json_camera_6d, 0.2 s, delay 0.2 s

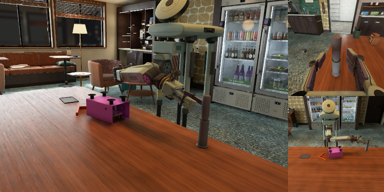R 209 28 927, 70 50 -51, -66 16 -74, 62. Base. Camera 419, 2 -97 -24
{"arm": {"position": [0.209, 0.028, 0.927], "rotation": [0.284, -0.851, -0.442, -0.655, 0.164, -0.737], "gripper": 0.062}, "base": [0.000, 0.000, 0.000]}

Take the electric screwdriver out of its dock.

{"arm": {"position": [0.236, 0.046, 0.907], "rotation": [0.284, -0.851, -0.442, -0.658, 0.162, -0.736], "gripper": 0.062}, "base": [0.000, 0.000, 0.000]}
